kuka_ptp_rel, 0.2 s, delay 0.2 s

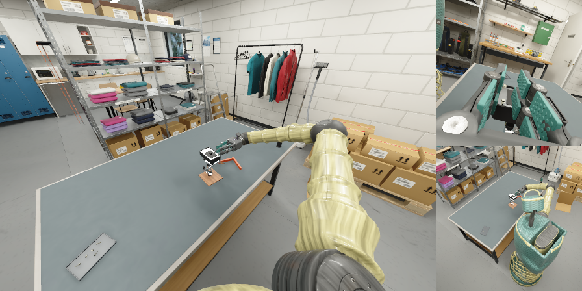R joints 113 69 37 79 16 -92 62, 686 -489 241, -6 100 3, 100 6 -1, 20. Torso joints 612. Base. Head -37 32. Camera 122 -55 721, 68 -50 -54, -60 -80 0

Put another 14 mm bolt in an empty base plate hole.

PTP_REL {A1 -2.68, A2 0.89, A3 4.33, A4 0.14, A5 -1.57, A6 0.43, A7 1.48}
SET_torso({t1 -1.1})
